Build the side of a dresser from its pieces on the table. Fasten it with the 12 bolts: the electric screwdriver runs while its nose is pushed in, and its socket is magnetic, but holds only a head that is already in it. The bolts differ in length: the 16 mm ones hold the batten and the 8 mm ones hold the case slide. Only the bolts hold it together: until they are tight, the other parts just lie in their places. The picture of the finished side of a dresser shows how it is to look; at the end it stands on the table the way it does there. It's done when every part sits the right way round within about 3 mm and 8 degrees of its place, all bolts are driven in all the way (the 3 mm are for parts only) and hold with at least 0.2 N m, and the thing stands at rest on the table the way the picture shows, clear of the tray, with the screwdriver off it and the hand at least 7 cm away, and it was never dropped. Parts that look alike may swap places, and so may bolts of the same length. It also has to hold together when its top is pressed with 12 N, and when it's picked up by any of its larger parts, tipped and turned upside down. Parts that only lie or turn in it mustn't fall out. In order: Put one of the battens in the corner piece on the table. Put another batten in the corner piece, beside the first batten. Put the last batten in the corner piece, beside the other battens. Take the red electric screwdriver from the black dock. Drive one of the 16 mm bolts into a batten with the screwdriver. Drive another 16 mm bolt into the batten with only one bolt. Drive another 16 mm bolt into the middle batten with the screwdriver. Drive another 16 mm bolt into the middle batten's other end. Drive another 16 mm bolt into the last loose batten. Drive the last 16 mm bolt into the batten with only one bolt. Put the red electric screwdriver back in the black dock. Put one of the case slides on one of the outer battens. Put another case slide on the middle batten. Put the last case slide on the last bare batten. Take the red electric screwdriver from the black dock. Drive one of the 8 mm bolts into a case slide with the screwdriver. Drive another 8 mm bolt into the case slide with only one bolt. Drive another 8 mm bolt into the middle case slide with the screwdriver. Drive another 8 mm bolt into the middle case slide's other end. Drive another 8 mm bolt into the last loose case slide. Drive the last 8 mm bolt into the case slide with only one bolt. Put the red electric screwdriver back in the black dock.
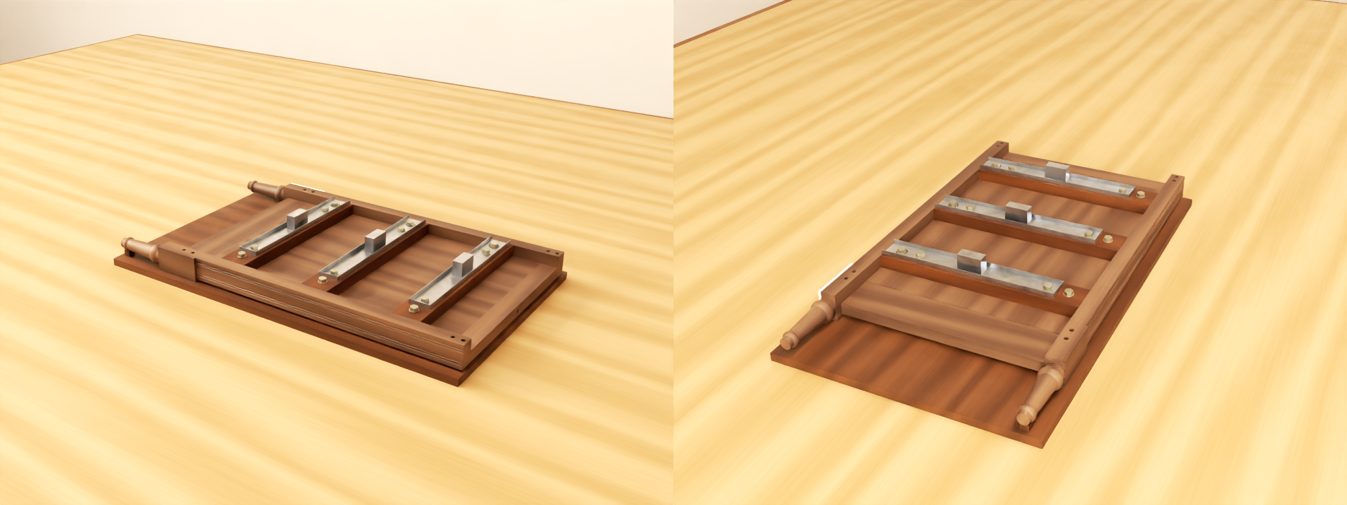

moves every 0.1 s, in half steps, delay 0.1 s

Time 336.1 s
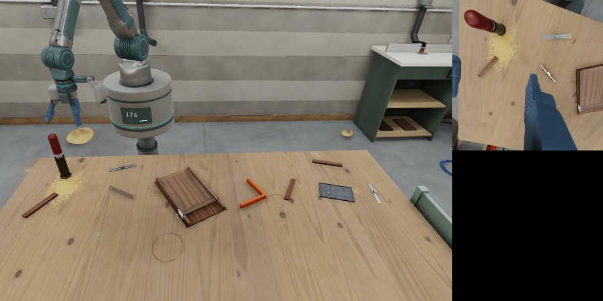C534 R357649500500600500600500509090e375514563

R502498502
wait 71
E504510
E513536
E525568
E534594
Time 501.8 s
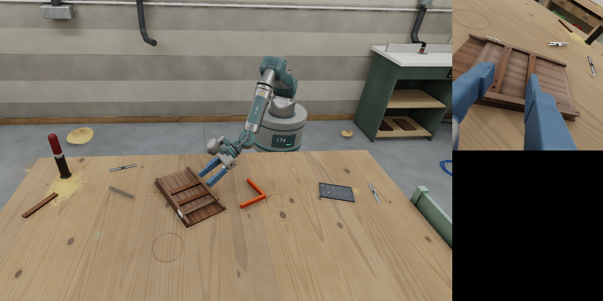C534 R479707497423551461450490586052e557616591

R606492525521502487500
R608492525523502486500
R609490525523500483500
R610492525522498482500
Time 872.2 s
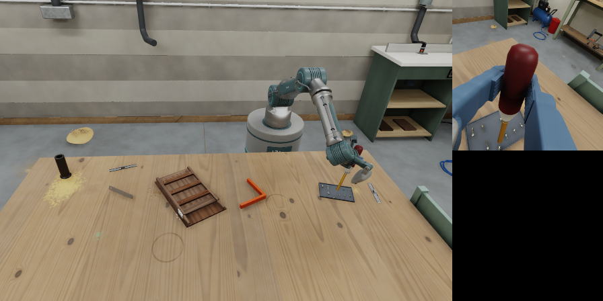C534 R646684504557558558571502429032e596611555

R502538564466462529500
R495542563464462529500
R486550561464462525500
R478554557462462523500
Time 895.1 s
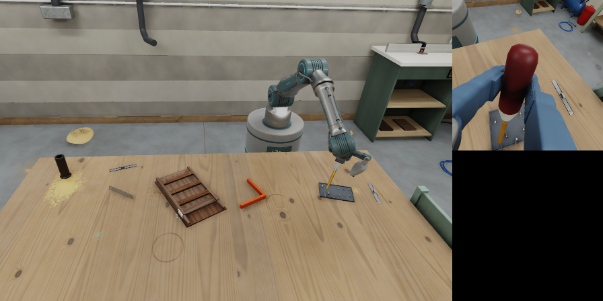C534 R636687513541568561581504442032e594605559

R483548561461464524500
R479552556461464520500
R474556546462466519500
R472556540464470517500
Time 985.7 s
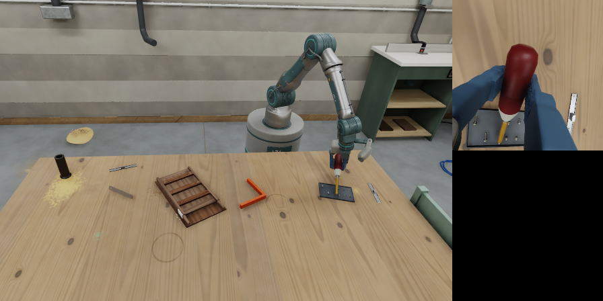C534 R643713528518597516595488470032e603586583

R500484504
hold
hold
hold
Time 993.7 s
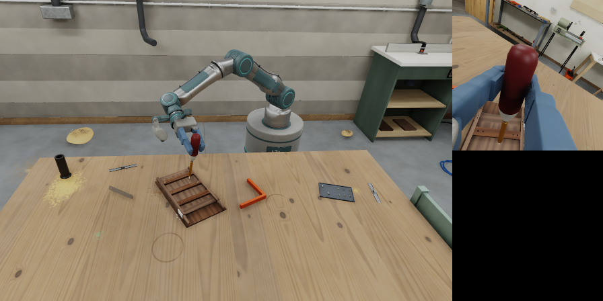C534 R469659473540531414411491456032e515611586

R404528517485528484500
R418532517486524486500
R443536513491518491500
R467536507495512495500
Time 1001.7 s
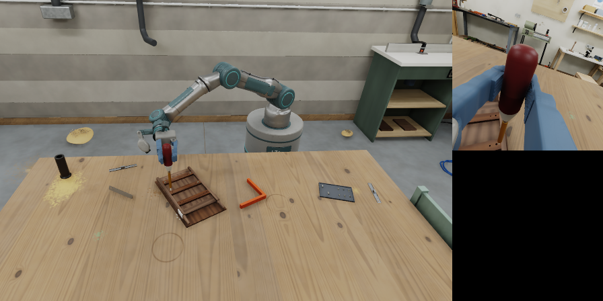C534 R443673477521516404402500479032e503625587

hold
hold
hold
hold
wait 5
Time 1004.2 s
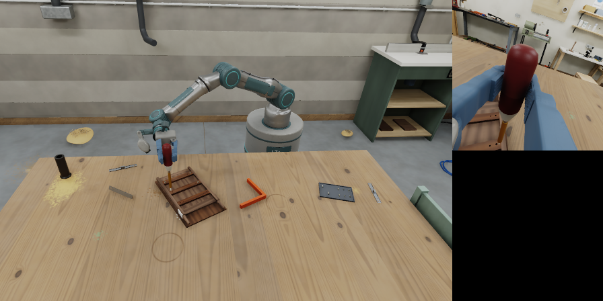C534 R443673477521516404402500479032e503625587

hold
R507498504
R514502503
hold
R505498503
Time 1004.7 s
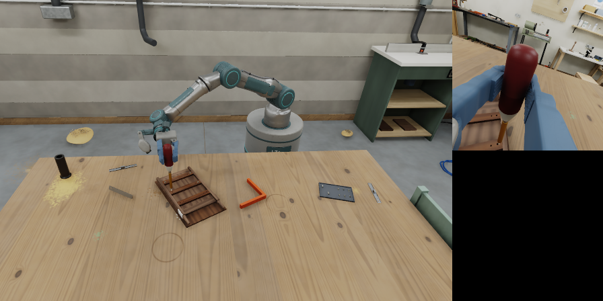C534 R444674477521516404402500479032e504624587

hold
hold
hold
hold
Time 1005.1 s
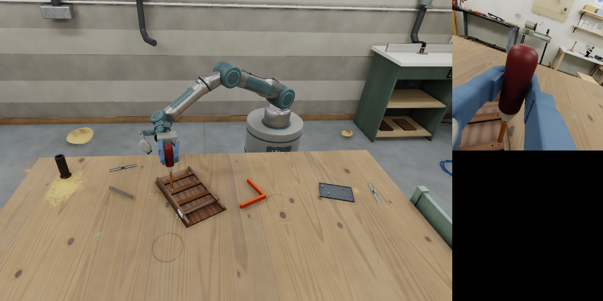C534 R444674477521516404402500479032e504624587

hold
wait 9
R503496503
hold
hold
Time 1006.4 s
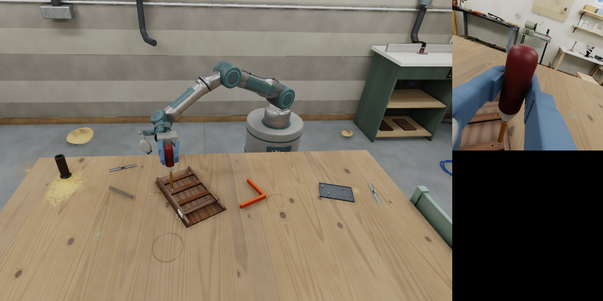C534 R444674477521516404402500479032e504624587

hold
hold
R502496500
R502498500
R502500500
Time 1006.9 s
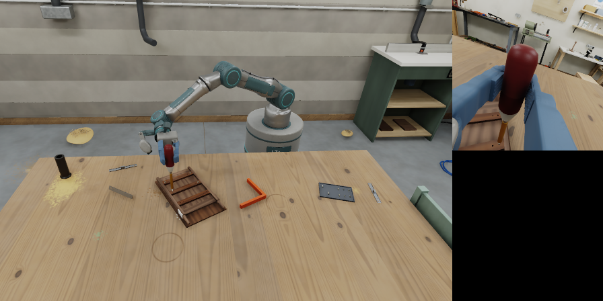C534 R444674477521516404402500479032e504624587

hold
R503498503
hold
R503498503
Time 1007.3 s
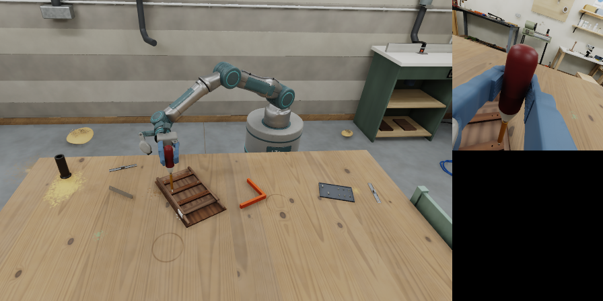C534 R444675477521516404402500479032e504625587

R502498502
R502500502
R501500504
R502502502
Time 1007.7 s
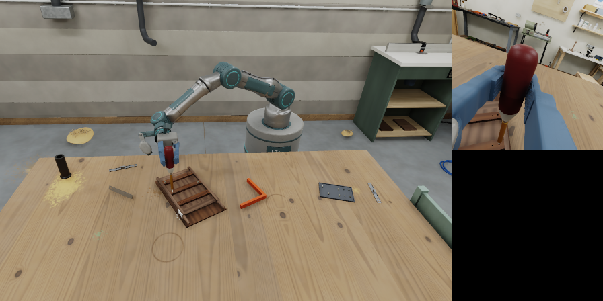C534 R445675477521516404402500479032e503625587

R502496502
R503496503500500500500
R503496503
hold
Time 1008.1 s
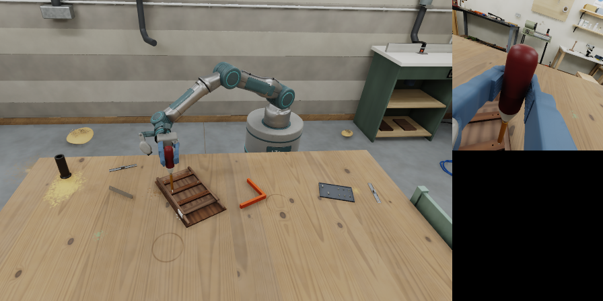C534 R445676477521516404402500479032e503625587

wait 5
R502494502
hold
hold
hold
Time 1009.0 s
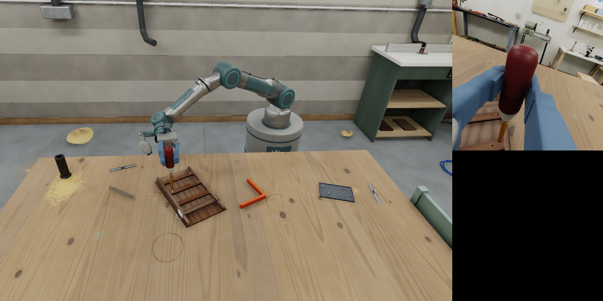C534 R444675477521516404402500479032e503625587

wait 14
R503492503
R503490503
R502490502
hold
hold
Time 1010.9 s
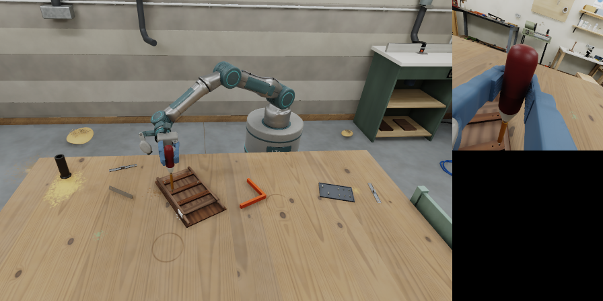C534 R444675477521516404402500479032e504625587

hold
R501496504
hold
R503498503
R504500501
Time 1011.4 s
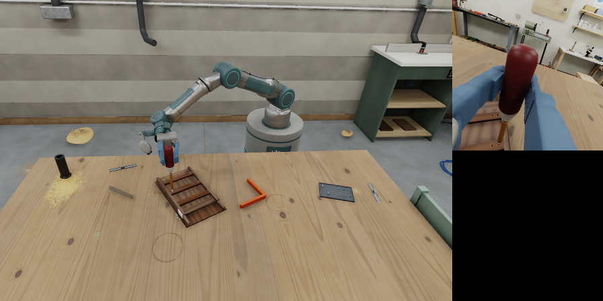C534 R444675477521516404402500479032e503625587

hold
R502498502
R501500504
R503502505
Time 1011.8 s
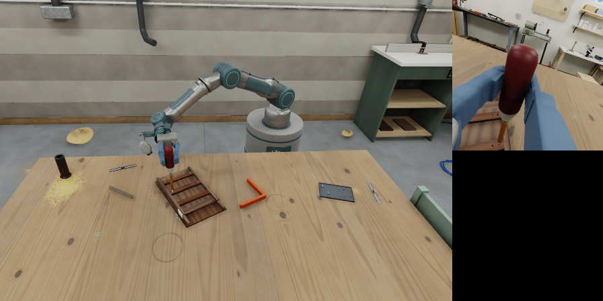C534 R444676477521516404402500479032e503625587

R503502503
R504502501
R502502500
R502502502
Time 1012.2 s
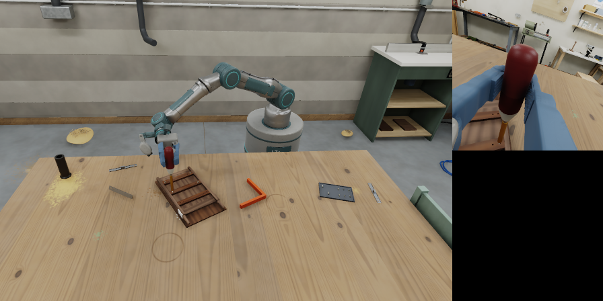C534 R445677477521516404402500479032e503626587

hold
hold
hold
hold
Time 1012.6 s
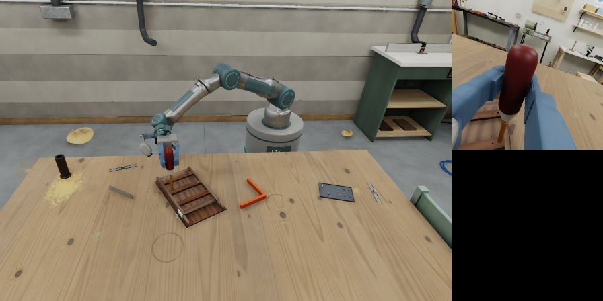C534 R444678477521516404402500479032e503626587

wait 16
R503498503
R503502503
R502506502
R502508502
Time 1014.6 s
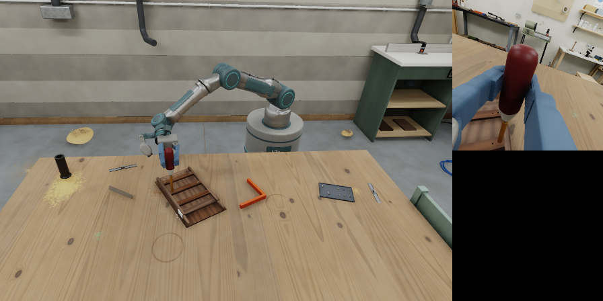C534 R444678477521516404402500479032e503626587

hold
hold
R504506501
hold
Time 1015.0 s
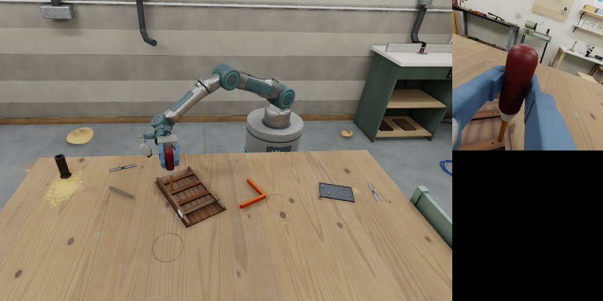C534 R444678477521516404402500479032e503627586

hold
hold
hold
R502504502
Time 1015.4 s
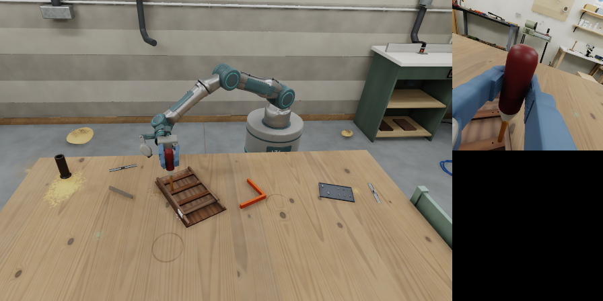C534 R444679477521516404402500479032e503627586

R502506502
hold
R503504503
hold
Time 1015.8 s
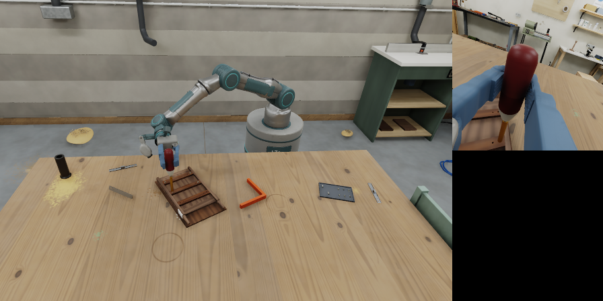C534 R444679477521516404402500479032e503627586

hold
R504506501
hold
hold
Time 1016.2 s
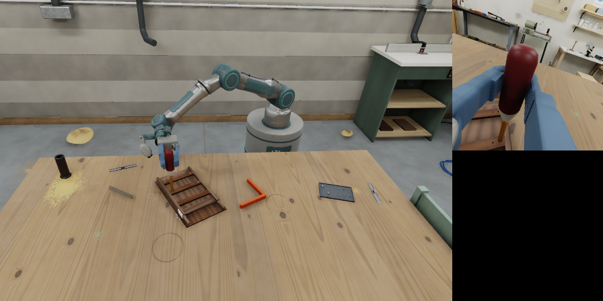C534 R444679477521516404402500479032e503627586

hold
R502504502
hold
hold
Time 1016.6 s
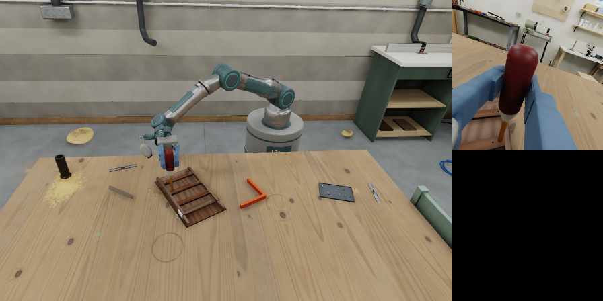C534 R444679477521516404402500479032e502627586

R503506503
hold
hold
hold
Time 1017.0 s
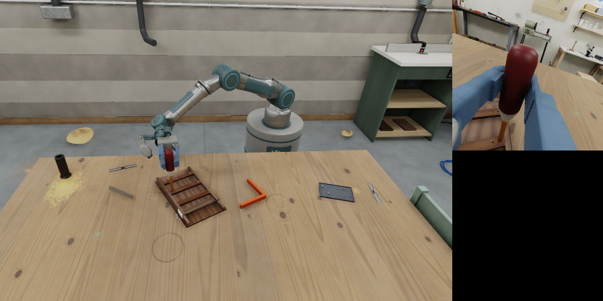C534 R444679477521516404402500479032e502627586

hold
hold
R503506503
hold
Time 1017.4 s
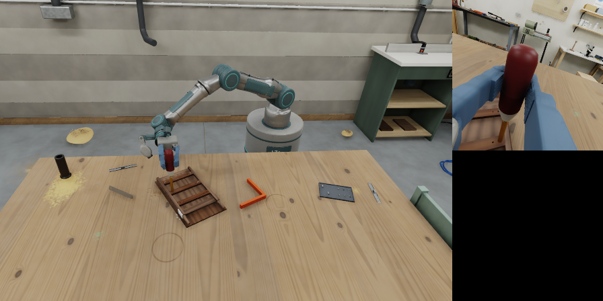C534 R444679477521516404402500479032e502627586

hold
R502506500500500498500
hold
hold
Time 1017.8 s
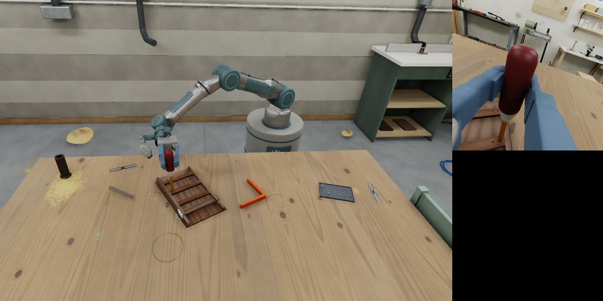C534 R444680477521516404402501479032e502628586

hold
hold
R503506503
hold
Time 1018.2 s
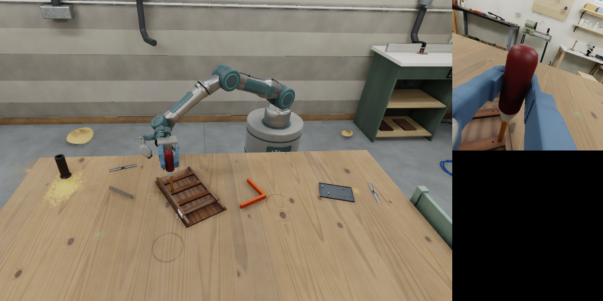C534 R444680477521516404402501479032e502628586

hold
hold
hold
R503506503
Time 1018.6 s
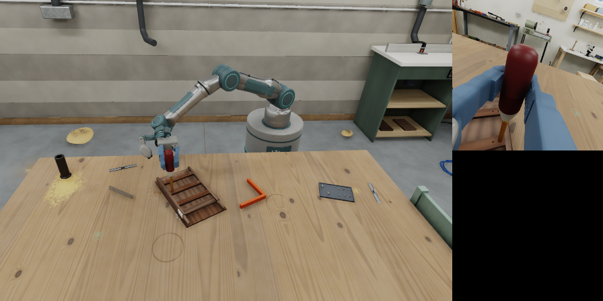C534 R444680477521516404402500478032e502628586

hold
hold
R504506501
hold
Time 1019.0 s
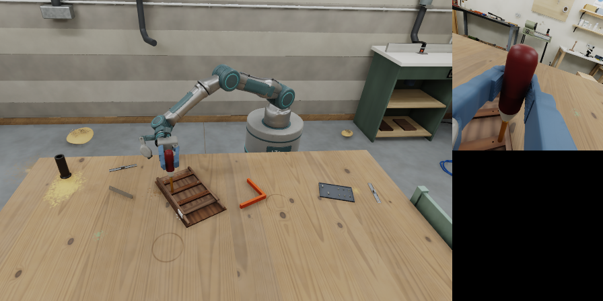C534 R444680477521516404402500479032e502628586

hold
R503506503
hold
hold
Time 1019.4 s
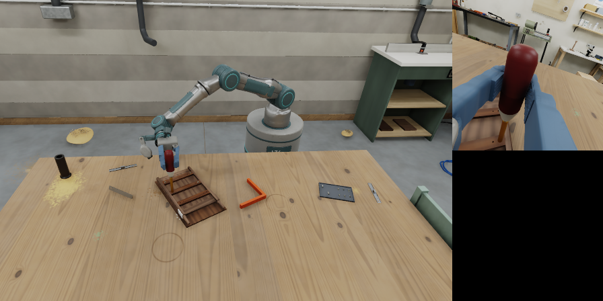C534 R444680477521516404402500479032e502628586

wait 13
R503504503
R503502503
R504500501
R502500498502500498500
R505500495506500499500
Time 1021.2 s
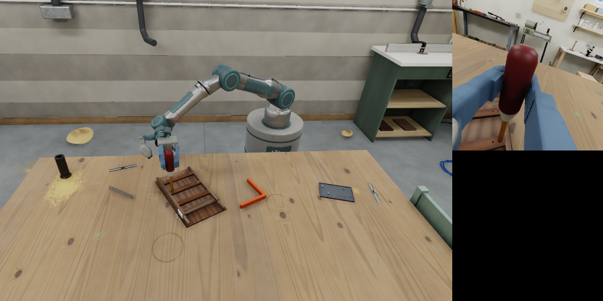C534 R444680477521516404402500479032e502628586

R506500491508500502500
R507502485512502503500
R508504481514502501500
R509506479516500501500
